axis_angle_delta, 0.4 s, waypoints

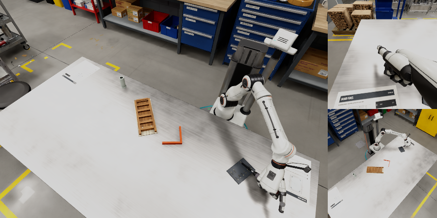R 625 450 780, 0 52 -85, 91 -35 -22, 0, tips 92 135 113, 31 54 89, 8 50 80, -17 52 71, -40 57 89. Base. Camera 1151 51 1847, -54 -32 -78, -51 86 0

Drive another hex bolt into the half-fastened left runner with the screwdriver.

position: 0.1 0.2 0.2; rotation: -0.95 -0.32 -0.02 0.2; thumb: -0.1 0.1 0.0; index: 0.0 0.4 -0.4; middle: 0.0 0.4 -0.1; ring: 0.0 0.1 -0.2; little: -0.1 0.2 -0.1
base: 0.0 0.1 0.0
